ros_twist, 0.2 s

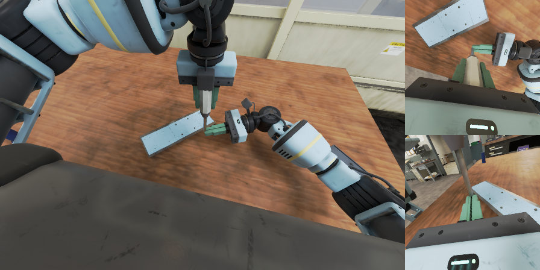R 454 55 849, -36 92 -14, 93 37 0, 2. L 451 65 988, 0 0 -100, 17 -99 0, 30. Base. Camera 197 15 1246, 51 12 -85, 22 -97 0

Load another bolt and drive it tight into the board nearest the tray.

right_twist: {linear: {x: 0.000, y: 0.000, z: 0.000}, angular: {x: 0.00, y: 0.00, z: 0.00}}
right_gripper: {position: 0.000}
left_twist: {linear: {x: 0.000, y: 0.000, z: 0.000}, angular: {x: 0.00, y: 0.00, z: 0.00}}
left_gripper: {position: 0.014}
cmd_vel: {linear: {x: 0.000, y: 0.000}, angular: {z: 0.00}}
